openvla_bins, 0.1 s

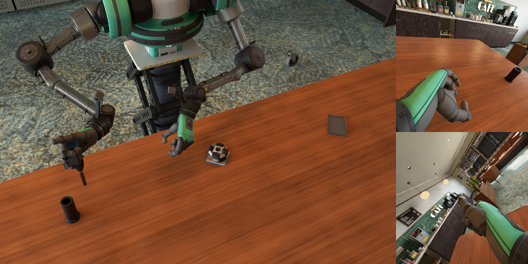R -319 81 976, 34 63 -70, -94 16 -31, 0, tips 65 95 80, 22 42 75, 5 41 74, -11 38 72, -29 49 76. L -112 60 1274, -67 68 30, -38 -66 65, 25, tips 17 -19 106, 17 -75 108, 7 -44 74, -10 -40 66, -22 -39 60. Base. Camera 1810, 2 -71 -70

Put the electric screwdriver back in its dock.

113 134 123 127 139 139 0 128 128 128 128 128 128 128 128 128 128 128 128 128 128 128 128 128 128 128 128 128 66 128 128 128 128 128 128 128 128 128 128 128 128 128 128 128 128 128 128
